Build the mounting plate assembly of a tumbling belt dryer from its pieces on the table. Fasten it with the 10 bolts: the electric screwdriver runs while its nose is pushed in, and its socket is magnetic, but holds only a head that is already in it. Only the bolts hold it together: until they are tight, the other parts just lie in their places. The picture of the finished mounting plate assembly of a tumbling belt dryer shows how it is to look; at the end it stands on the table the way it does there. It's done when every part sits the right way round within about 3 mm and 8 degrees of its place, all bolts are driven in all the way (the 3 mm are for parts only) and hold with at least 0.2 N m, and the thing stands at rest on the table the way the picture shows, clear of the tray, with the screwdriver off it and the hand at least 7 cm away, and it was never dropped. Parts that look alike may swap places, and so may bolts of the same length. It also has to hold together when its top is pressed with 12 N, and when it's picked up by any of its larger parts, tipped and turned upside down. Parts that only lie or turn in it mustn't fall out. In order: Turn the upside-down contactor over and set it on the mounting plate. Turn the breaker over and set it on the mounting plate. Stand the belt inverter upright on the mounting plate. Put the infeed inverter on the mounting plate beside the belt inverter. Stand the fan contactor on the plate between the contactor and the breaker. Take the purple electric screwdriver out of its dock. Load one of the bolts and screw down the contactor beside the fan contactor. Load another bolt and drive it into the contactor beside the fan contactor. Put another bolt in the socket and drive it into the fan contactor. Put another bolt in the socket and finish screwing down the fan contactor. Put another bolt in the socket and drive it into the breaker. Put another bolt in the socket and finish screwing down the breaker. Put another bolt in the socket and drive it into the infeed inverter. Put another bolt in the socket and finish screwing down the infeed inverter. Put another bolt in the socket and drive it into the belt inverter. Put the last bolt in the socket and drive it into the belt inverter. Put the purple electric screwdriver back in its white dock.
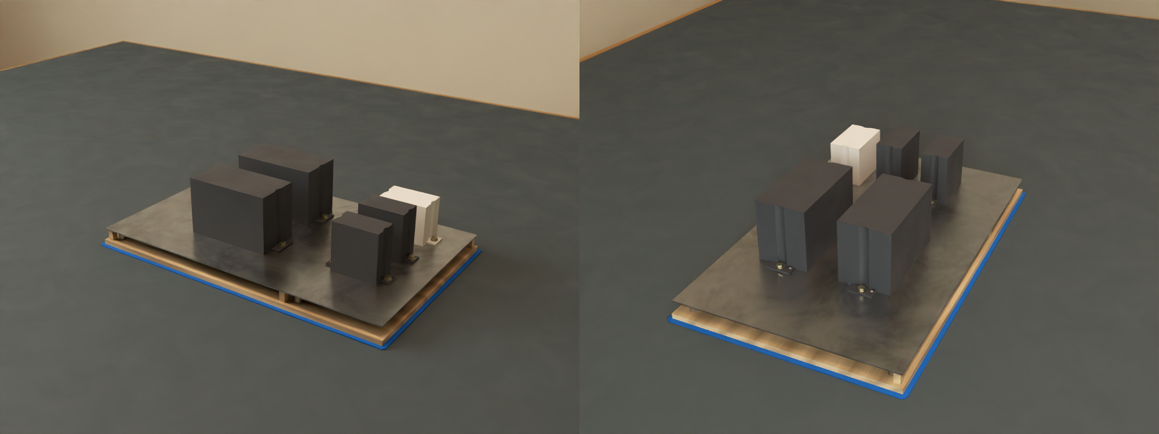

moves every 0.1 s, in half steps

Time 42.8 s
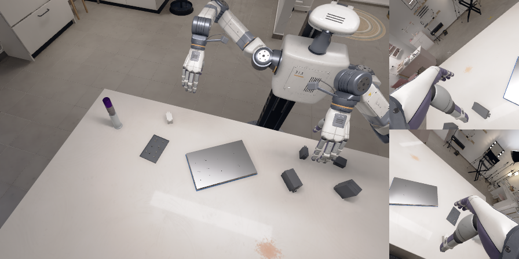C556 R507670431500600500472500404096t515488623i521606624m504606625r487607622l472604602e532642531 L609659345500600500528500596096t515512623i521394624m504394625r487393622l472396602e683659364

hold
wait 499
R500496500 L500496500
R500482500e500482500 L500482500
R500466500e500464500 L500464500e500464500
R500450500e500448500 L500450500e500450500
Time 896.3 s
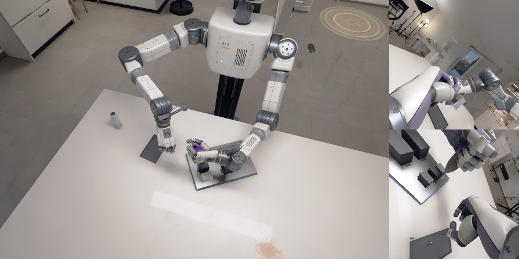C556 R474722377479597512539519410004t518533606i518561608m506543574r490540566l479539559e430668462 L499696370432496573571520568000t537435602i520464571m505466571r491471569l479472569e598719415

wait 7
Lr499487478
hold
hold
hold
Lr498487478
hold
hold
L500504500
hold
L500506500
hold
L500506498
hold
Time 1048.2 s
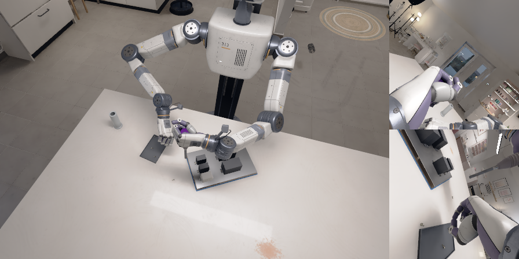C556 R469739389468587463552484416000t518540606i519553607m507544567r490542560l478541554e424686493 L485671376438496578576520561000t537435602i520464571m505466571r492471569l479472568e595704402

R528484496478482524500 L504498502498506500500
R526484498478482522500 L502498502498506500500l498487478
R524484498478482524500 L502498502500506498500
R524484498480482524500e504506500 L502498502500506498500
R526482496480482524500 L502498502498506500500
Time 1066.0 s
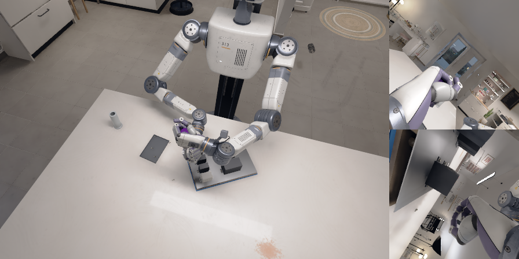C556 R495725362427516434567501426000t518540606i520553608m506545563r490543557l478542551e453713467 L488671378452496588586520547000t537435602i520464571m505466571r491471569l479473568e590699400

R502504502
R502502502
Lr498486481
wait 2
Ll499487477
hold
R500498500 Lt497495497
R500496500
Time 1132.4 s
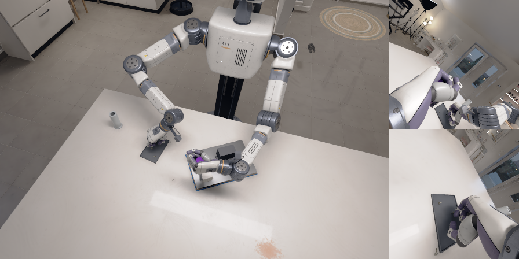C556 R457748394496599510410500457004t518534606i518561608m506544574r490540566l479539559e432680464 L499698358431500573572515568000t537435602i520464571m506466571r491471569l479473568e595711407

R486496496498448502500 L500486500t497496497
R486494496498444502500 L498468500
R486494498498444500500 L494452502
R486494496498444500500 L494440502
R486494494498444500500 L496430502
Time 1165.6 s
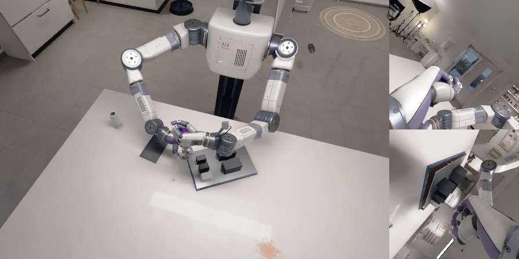C556 R497725361530514406595509531000t518540606i519554608m507545562r490543556l478541551e432667459 L484671375431498573571519568000t536435602i520464571m505466571r491471569l479472568e593709406

Rt500493501i499507500m500499504r500499502l500499502 Lr498487480
Rt500495500m500498507r500500504l501498505
Rm500498507r500499503l500499504
R502500500m500499507r500498506
Rt500499500i500501500m500500505l500500502
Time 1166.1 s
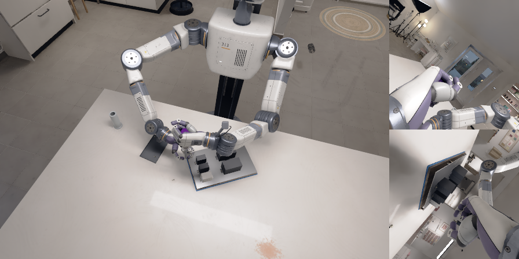C556 R497725361530514406595509531004t517533606i518561608m507543570r490541561l478540555e432667459 L484671375431498573571519568000t536435602i520464571m505466571r491471569l479472568e593709406

Rm500500502r500501503
R500502502m500501502r500500502 L500494500
R500504502r500500502l501500502 L502490500
R498506504 L508484500
R496508508 L516480498
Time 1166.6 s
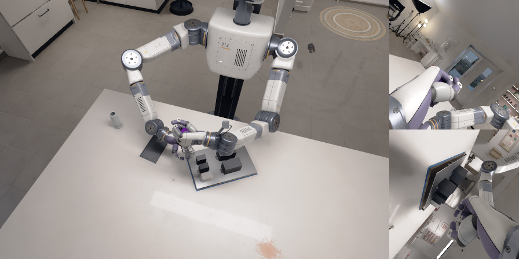C556 R497726361530514406595509531006t517532606i518562608m507544574r490541565l479540558e432668459 L485670375431498573571519568000t536435602i520464571m505466571r491471569l479472568e593708405

R496508516500504498500l500500501 L534486490498500500500
R496504520502508496500t500501500i500499500l500499501 L556500483
R496500520502518490500t500502499i500498499m500500499 L576512477498500502500
R496498516502526484500t501505498i501495498m500500497r500500497l500500498 L592518475
R500494512502536478500t501505498l501500497 L596524475500500502500
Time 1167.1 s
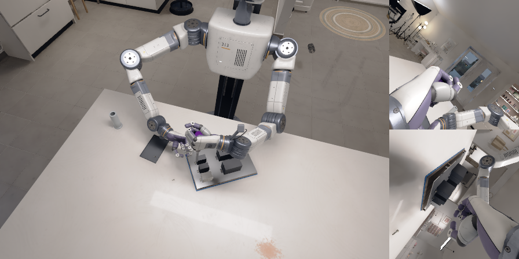C556 R495727365520513403598502520002t518534606i518560607m507544573r490541565l478539559e429673466 L500670370431497572570521568000t536435602i520464571m505466571r491471569l479472568e603711406

R502490504502542476500t500499501i500501501m500500501r500499501l500500501 L594524475498502502500
R500492502502542476500r500500502l500500502 L578524477498502502500r498487481
R498492500502538480500r500500502l500500502 L556524483e532506508
R498492498502534482500e531598552 L540524489
R500492500502530482500e535582540 L528526492t498495498
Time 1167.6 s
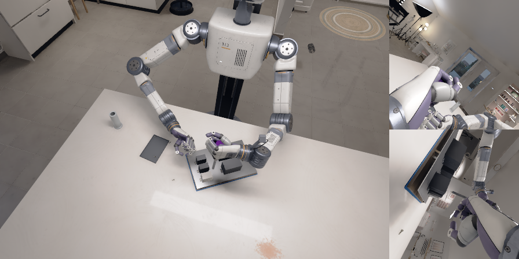C556 R494725365489515402598483486004t518534606i518561608m507544574r490540566l479539559e432697481 L518677365431496572570522568000t536435602i520464571m505466571r491471569l479472568e613714408

R502492500502528484500e528556522 L516530494
R500492500504526486500 L506532496
R498492498506526486500 L500532498498500502500
R498490496512528484500 L498538498r499487481
R500488494522530482500 L496544498
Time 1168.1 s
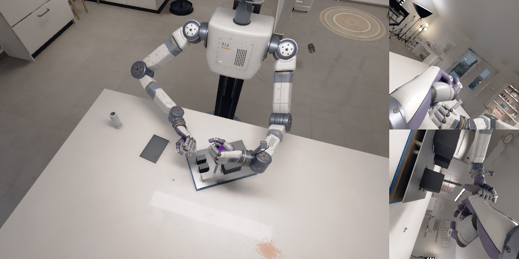C556 R493723365469524408588471463004t518534606i518561608m507544574r490540566l479539559e435702481 L520685364431495573570523568000t537435602i520464571m505466571r491471569l479472568e613717411

R498484494536528484500 L496542498500500498500
R496484494546522487500 L498530498
R496484496552518489500 L498520500t497495497
R496486496554514487500 L498512500
R496484494554514487500 L498506502
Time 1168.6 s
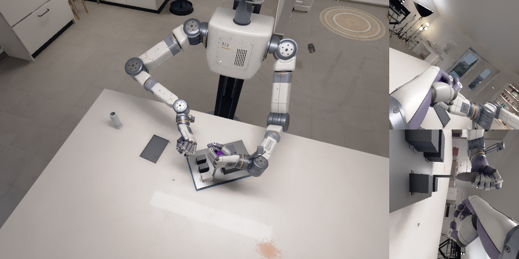C556 R492721364458559431576481438004t518534606i518561608m507544574r490540566l479539559e432685467 L519693363431495573570523568000t537435602i520464571m505466571r491471569l479472568e611719413

R494484492552514487500
R496486494548512489500e511430452 Lt498495497
R496488494542510491500
R496490496530508492500
R500496498520504494500 L500500500
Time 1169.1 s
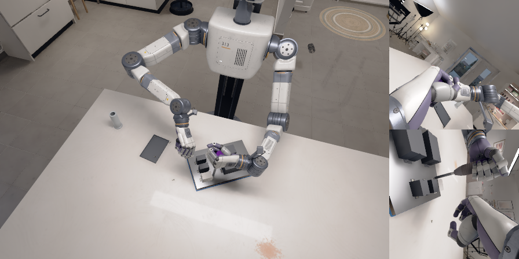C556 R490719364459583462569501427004t518534606i518561608m507544574r490540566l479539559e434670456 L519693363431495573570522568000t537435602i520464571m505466571r491471569l479472568e611718413

R500498500510502496500
hold
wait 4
Lr498487481
Lt497495496
hold
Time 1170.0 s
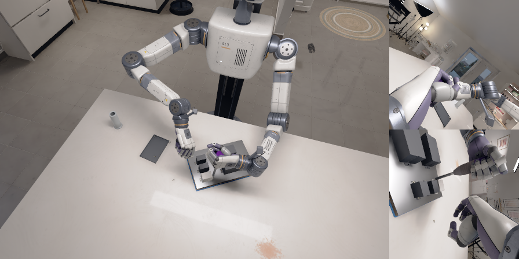C556 R491719364460585466568503427004t518534606i518561608m507544574r490540566l479539559e435669455 L519693363431495573570522568000t537435602i520464571m505466571r491471569l479472568e611718413

hold
Lm500492486
Lt497496498
hold
hold
Lt498497499
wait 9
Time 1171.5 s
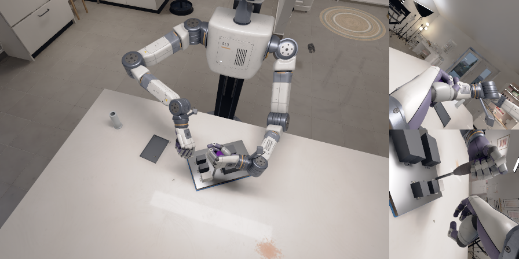C556 R491719364460585466568503427004t518534606i518561608m507544574r490540566l479539559e435669455 L519693363431495573570522568000t536435601i520464571m506466571r491471569l479472568e611718413

hold
hold
hold
hold
hold
hold
hold
Lm500492485
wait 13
L498500502
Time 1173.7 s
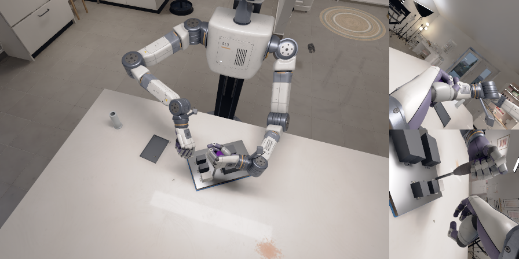C556 R491719364460585466568503427004t518534606i518561608m507544574r490540566l479539559e435669455 L519693363431495573570522568000t536435601i520464571m506466571r491471569l479472568e611718413

L496500502i502493484
L494502500
L496502500t497497499r499487480
L498502500
L500504500
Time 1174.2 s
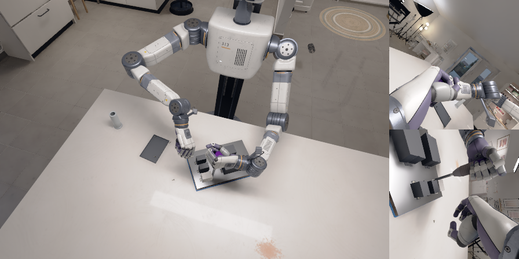C556 R491719364460585466568503427004t518534606i518561608m507544574r490540566l479539559e435669455 L518694363431495573570522568000t536435602i520464570m506466571r492471569l479472568e610719413

hold
L500502502t498496498
L500502502
hold
L500502500
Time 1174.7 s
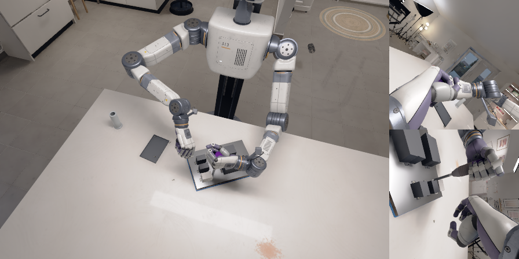C556 R491719364460585466568503427004t518534606i518561608m507544574r490540566l479539559e435669455 L518695363431495573570522568000t537435602i520464570m506466571r492471569l479472568e610719413

L500504502
L502504502i501493485
L502502504
L498502504
L494500502
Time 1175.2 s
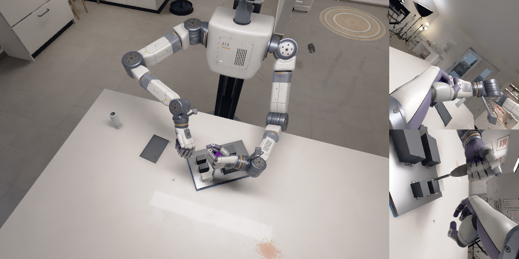C556 R491719364460585466568503427004t518534606i518561608m507544574r490540566l479539559e435669455 L518696364431496573570523568000t537435602i520464571m506466571r492471569l479472568e610719414

L496500498m499492485
L498500496r498487481
L502500496
L504500498
L506502500t497495497
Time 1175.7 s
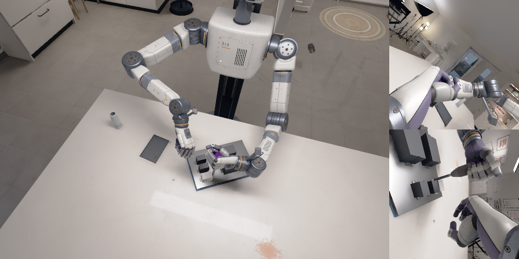C556 R491718364460585466568503427004t518534606i518561608m507544574r490540566l479539559e435669455 L518696363431495573570522568000t537435602i520464570m505466571r491471569l479472568e610719413

L504502504
L500502504
L496502502
L496500500m500492485
L496500498
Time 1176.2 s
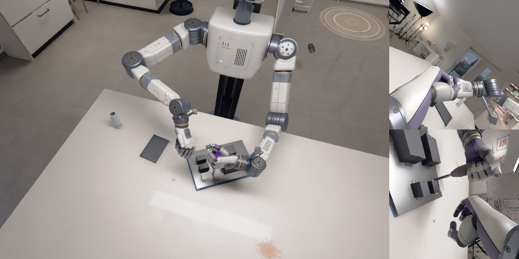C556 R491718364460585466568503427004t518534606i518561608m507544574r490540566l479539559e435669455 L518696364431496573570523568000t536435602i520464571m505466571r491471569l479472568e610719413

L498500496
L500500498
L502500500l498487478
L502500502
hold
hold
hold
hold
hold
hold
Lt498496498
hold
hold
hold
hold
hold
hold
hold
Lm500492485
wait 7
Lt498495497
Ll499487478
hold
hold
hold
hold
hold
hold
Lt497495498
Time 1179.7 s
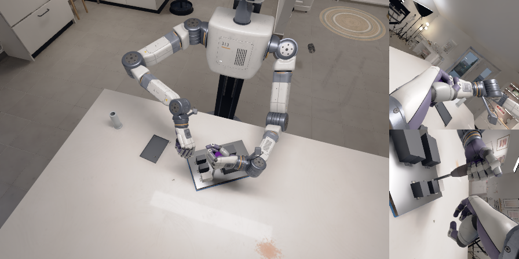C556 R491718364460585466568503427004t518534606i518561608m507544574r490540566l479539559e435669455 L518696364431496573570523568000t537435602i520464570m505466571r491471569l479472568e610719413

hold
hold
hold
Lt497495497
Ll498487478
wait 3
L500502500
L500504500
L500506500
L500508500
hold
hold
L500506498
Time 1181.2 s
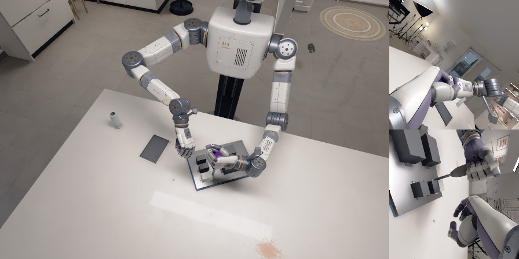C556 R491718364460585466568503427004t518534606i518561608m507544574r490540566l479539559e435669455 L518696364431496573570523567000t537435602i520464570m506466571r491471569l479472568e610719414

L500508498
hold
hold
hold
L500508498
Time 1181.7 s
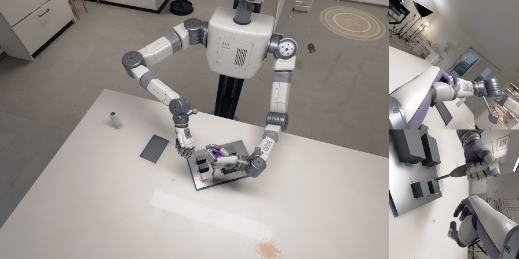C556 R491718364460585466568503427004t518534606i518561608m507544574r490540566l479539559e435669455 L518697364431496573570523567000t537435602i520464570m506466571r491471569l479472568e610719414

hold
hold
Lt498496497
L500508498
hold
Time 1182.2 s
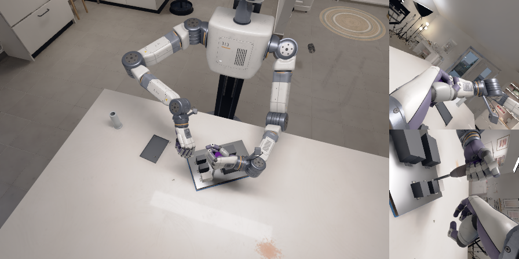C556 R491718364460585466568503427004t518534606i518561608m507544574r490540566l479539559e435669455 L518697364431496573570523567000t537435601i520464570m506466571r491471569l479472568e610719414

hold
hold
L500508498
hold
hold
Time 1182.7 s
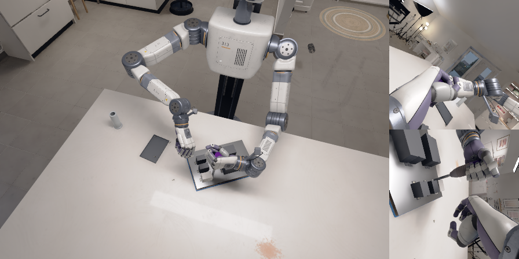C556 R491718364460585466568503427004t518534606i518561608m507544574r490540566l479539559e435669455 L518697364431496573570523567000t537434601i520464570m506466571r491471569l479472568e610719414

L500508498
hold
Lt497496498
L500508498
hold
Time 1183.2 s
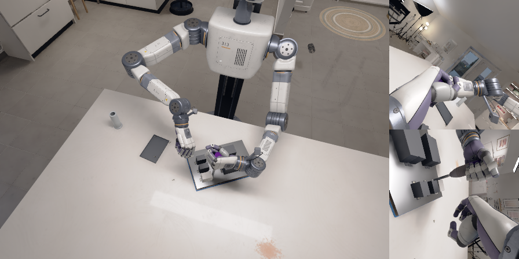C556 R491718364460585466568503427004t518534606i518561608m507544574r490540566l479539559e435669455 L518697364431497573570523568000t536434601i520464570m506466571r491471569l479472568e610719414

hold
hold
hold
hold
Le438524529
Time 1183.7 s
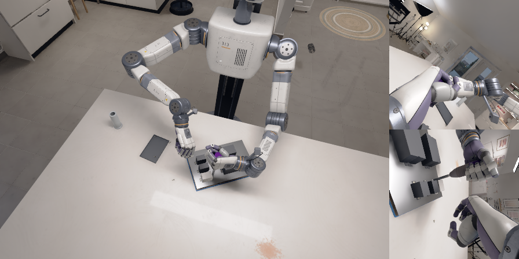C556 R491718364460585466568503427004t518534606i518561608m507544574r490540566l479539559e435669455 L518697364431497573570523568000t536434601i520464570m506466571r491471569l479472568e610719414

L500508498
Lt498497498
Ll498487479
hold
hold
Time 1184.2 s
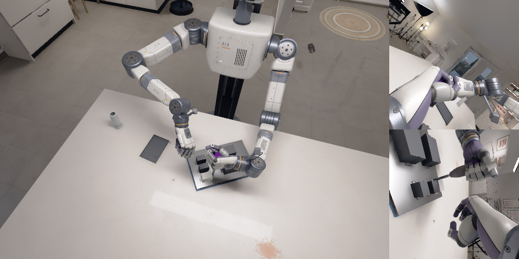C556 R491718364460585466568503427004t518534606i518561608m507544574r490540566l479539559e435669455 L518697364431497573570523568000t537435601i520464570m506466571r491471569l479472568e602722417

L500508500t497497499
Li501493485
L500508498
L500508498
hold
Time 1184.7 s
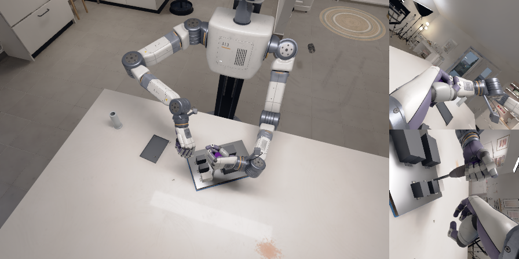C556 R491718364460585466568503427004t518534606i518561608m507544574r490540566l479539559e435669455 L518698364431497573570523568000t536435601i520464570m506466571r491471569l479472568e602722417

hold
hold
hold
Le484504506
L500508498t498496498
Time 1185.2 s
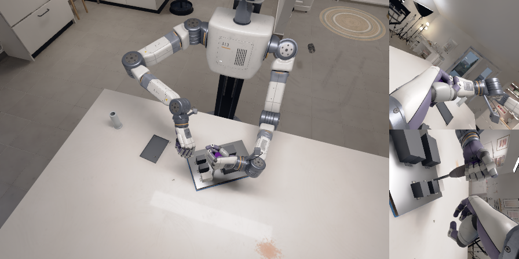C556 R491718364460585466568503427004t518534606i518561608m507544574r490540566l479539559e435669455 L518698364431497572570523568000t536435602i520464570m506466571r491471569l479472568e601722418

Ll498487478
hold
hold
hold
hold
hold
hold
Lt498495498r499487480l499487478
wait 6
Ll498487478
hold
hold
hold
Lt497495497
hold
Lr498487480
hold
hold
Lt498495497
hold
hold
Lm499492485
hold
hold
